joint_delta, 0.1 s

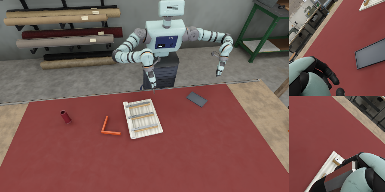R joints 81 58 -39 93 112 -114 85, 582 -194 244, -26 13 -96, 97 5 -26, 25, tips 12 20 104, 18 59 105, 3 56 105. L joints 20 83 3 122 100 -78 41, 472 341 171, 0 0 -100, -94 34 0, 2, tips 15 -29 91, 15 -51 91, 6 -36 63. Torso joints 178. Base. Camera 1327 -367 981, -66 10 -75, 14 99 1

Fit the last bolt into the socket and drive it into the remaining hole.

R455545542586478526442485t503523493i499481494m501493497 L499501500501500500502501t500500500i500500500m500500500 B500500500
